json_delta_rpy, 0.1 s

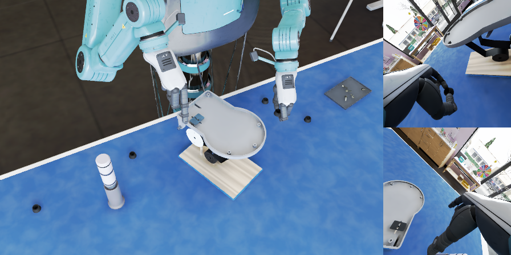R 403 -248 323, 0 0 -100, 100 0 0, 72, tips 15 -12 123, 15 105 124, 6 44 74. L 414 82 127, 1 0 -100, -95 31 -1, 9, tips 18 -30 107, 18 -62 108, 6 -45 62. Base. Camera 963 -477 980, -56 28 -78, 44 90 0

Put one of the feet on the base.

{"right": {"grip": 0.74}, "left": {"position": {"x": 5.0, "y": -11.9, "z": 17.6}, "rotation": {"roll": 0.0, "pitch": -0.1, "yaw": -2.2}, "grip": 0.00}}
